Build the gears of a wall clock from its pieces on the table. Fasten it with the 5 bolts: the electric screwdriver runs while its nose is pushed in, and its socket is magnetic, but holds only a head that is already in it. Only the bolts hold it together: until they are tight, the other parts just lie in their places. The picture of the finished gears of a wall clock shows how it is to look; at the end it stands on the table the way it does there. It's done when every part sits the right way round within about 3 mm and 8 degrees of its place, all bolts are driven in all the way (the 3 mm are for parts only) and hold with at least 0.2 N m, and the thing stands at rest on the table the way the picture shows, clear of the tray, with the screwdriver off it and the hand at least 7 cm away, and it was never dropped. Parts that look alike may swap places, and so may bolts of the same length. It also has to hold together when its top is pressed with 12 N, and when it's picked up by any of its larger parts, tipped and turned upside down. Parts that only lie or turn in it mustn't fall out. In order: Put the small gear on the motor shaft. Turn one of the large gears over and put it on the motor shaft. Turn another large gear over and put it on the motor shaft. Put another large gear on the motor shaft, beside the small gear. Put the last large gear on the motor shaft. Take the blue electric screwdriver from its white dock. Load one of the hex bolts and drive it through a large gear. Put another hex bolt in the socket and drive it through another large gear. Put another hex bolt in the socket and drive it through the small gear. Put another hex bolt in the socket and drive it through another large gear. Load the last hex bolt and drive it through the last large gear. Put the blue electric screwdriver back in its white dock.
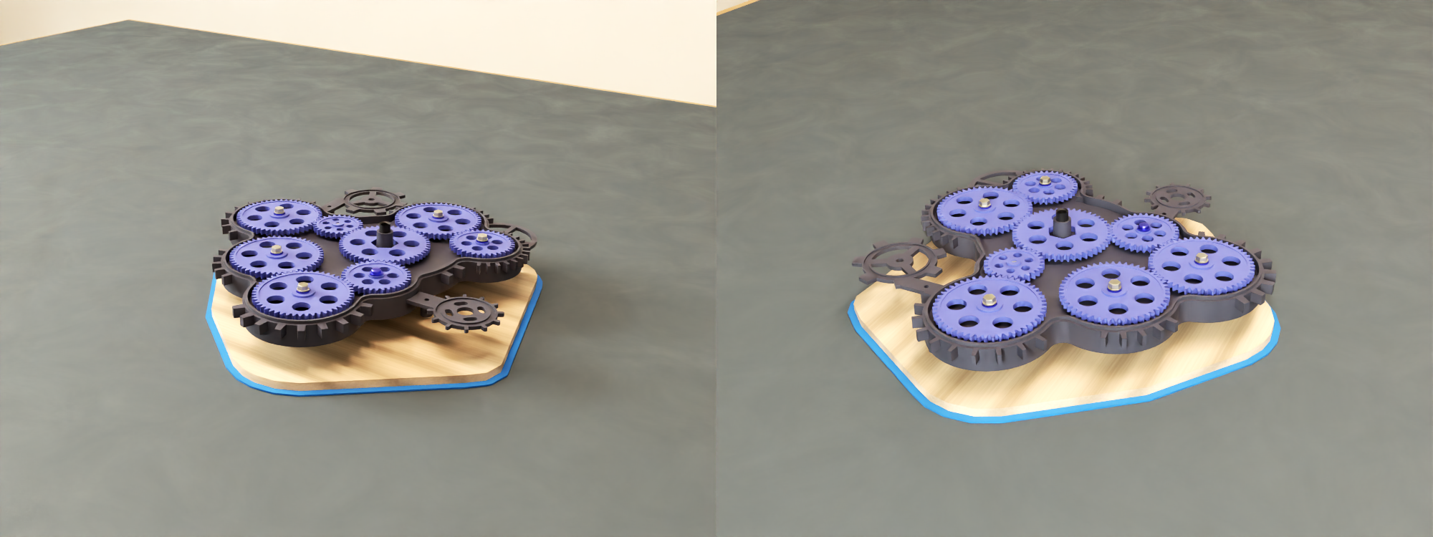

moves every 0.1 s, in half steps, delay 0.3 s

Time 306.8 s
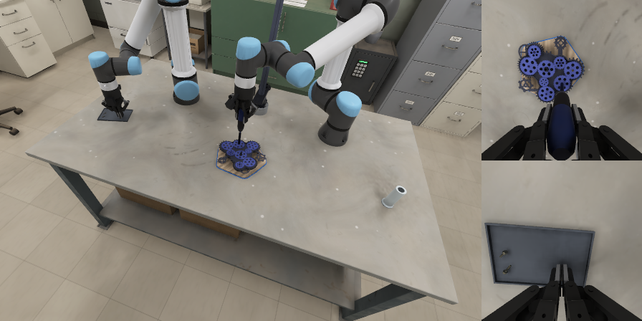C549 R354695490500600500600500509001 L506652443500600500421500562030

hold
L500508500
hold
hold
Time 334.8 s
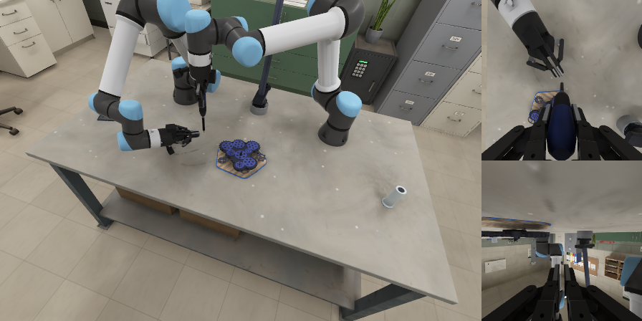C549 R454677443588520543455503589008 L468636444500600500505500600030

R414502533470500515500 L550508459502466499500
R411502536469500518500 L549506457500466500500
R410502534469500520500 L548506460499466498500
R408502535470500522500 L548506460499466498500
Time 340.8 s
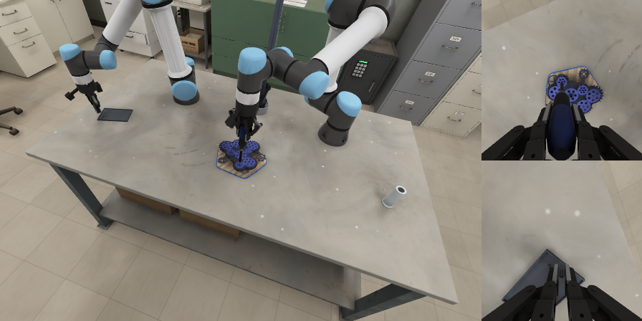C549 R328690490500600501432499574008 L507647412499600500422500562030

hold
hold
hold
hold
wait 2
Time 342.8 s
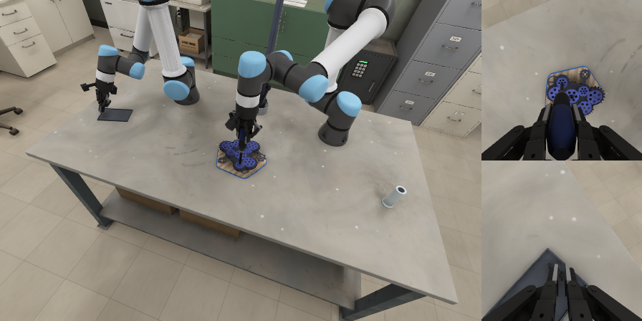C549 R331691493466589469432500574008 L507650411499600500422499562030

R500510500
hold
hold
hold
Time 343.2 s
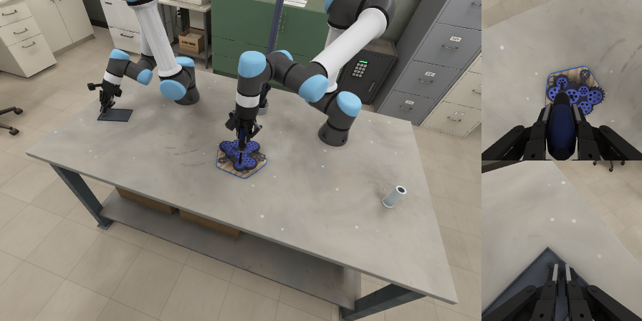C549 R332693494458582462432499573008 L507650411499600500422499562030

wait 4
L500500500
L500502500
L500506500
L500508500
L500508500
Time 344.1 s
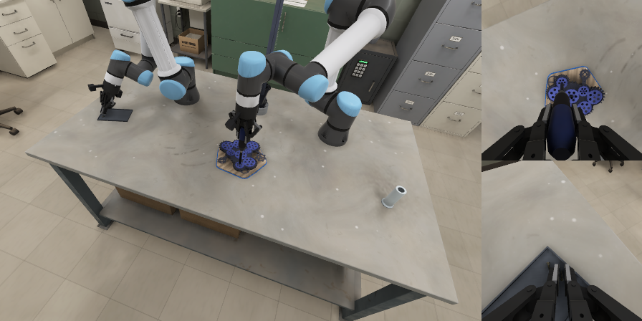C549 R332694494458582461432499573008 L507650412499600500422500562030

L499510498
L499508498
hold
L502504499
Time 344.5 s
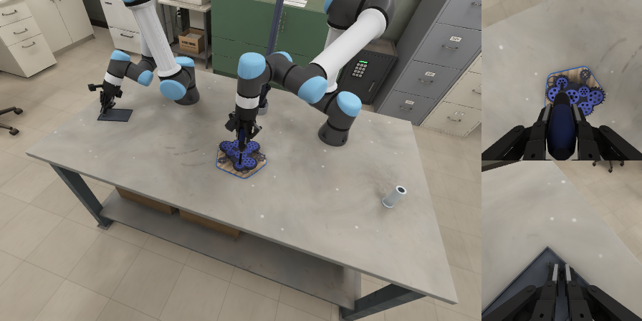C549 R332694494458582461432499573008 L507651412500600500422500562030

L503506501
hold
L501506502
L499506503
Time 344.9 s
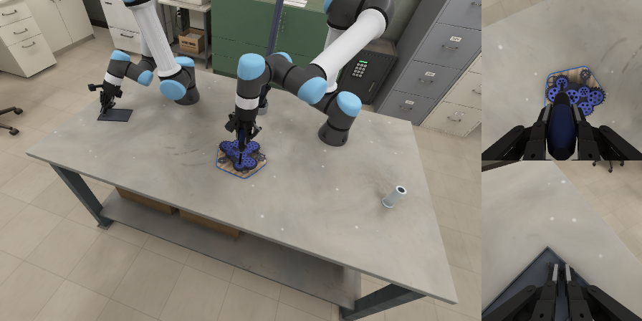C549 R332694494458582461432499573008 L507651411499600501422499562030

hold
L497508499
hold
L499506498
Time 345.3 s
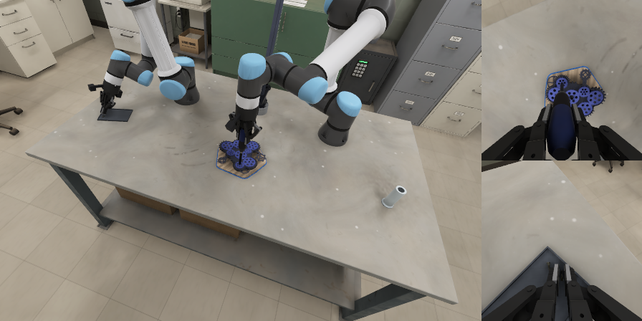C549 R332694494458582461432499573008 L507651412499600500422500562030

hold
L502506499
hold
hold
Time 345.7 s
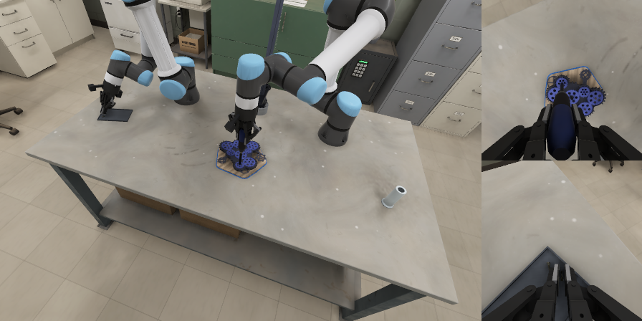C549 R332694494458582461432499573008 L507652411500600500422500562030

hold
hold
hold
hold
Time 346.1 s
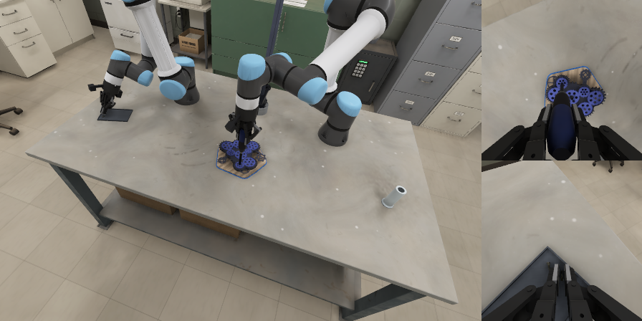C549 R332694494458582461432499573008 L507652411499600500422499562030

L500506500
R500502500
R500502500500500500503
R500502500500500500503 L500506500
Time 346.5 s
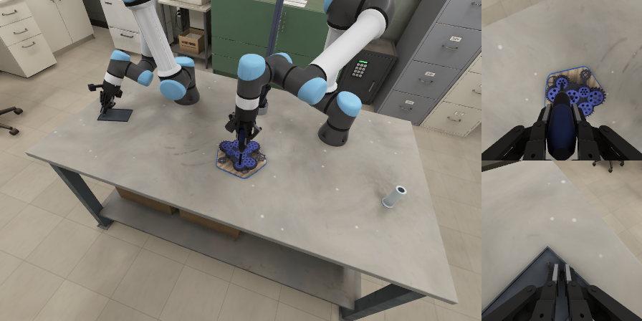C549 R332694494458582461432499573008 L507652411499600500422499562030

hold
R500500500500500500496 L500508500
hold
hold
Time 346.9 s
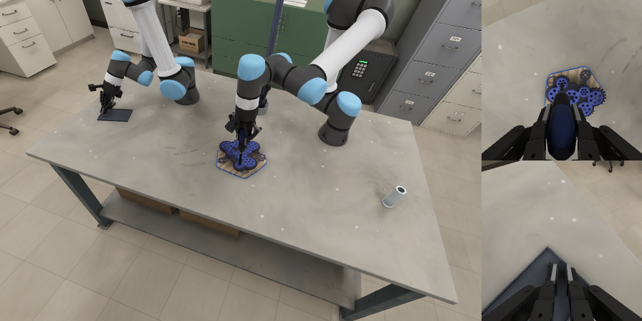C549 R332694494458582461432499573011 L507652411500600500422499562030

hold
hold
R500500500500500500497
hold
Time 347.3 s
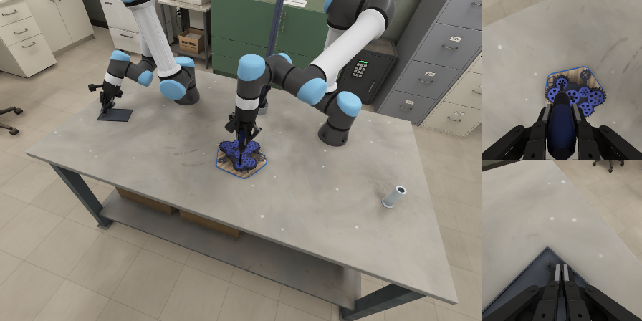C549 R332694494458582461432499573003 L507652411500600500422499562030

hold
hold
L500506500
hold
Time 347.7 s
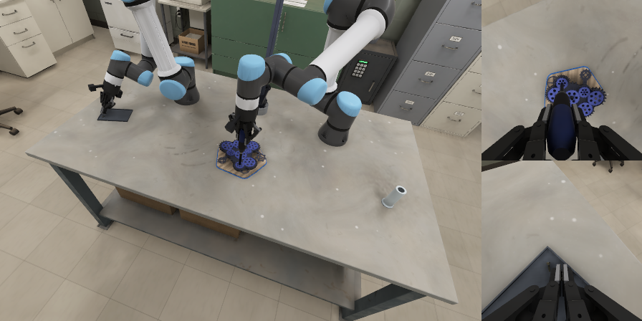C549 R332694494458582461432499573002 L507652411500600500422499562030

hold
L500506500
hold
hold
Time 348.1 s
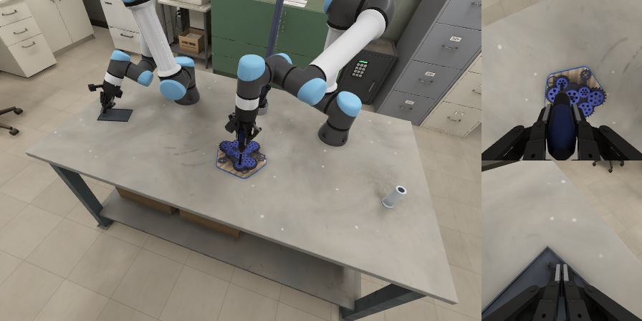C549 R332694494458582461432499573002 L507652411500600500422500562030

L500506500
hold
hold
L500506500
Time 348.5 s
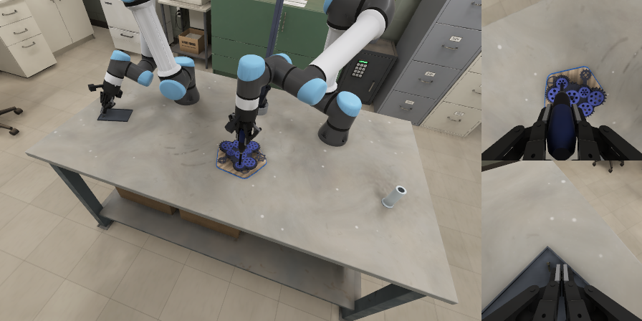C549 R332694494458582461432499573002 L507652411500600500422500562030

hold
hold
L500506500
hold
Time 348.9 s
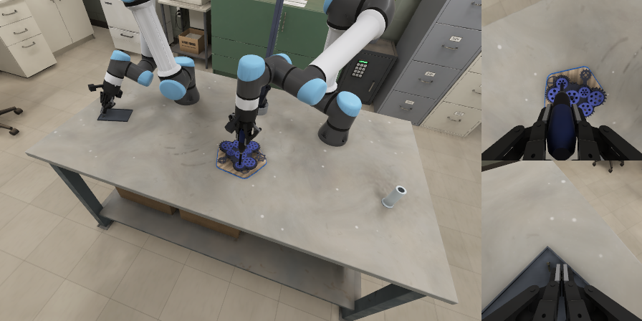C549 R332694494458582461432499573002 L507652411500600500422500562030

R500498500
R503496501500494500500
R504494505500486500500
R507496506500478500500
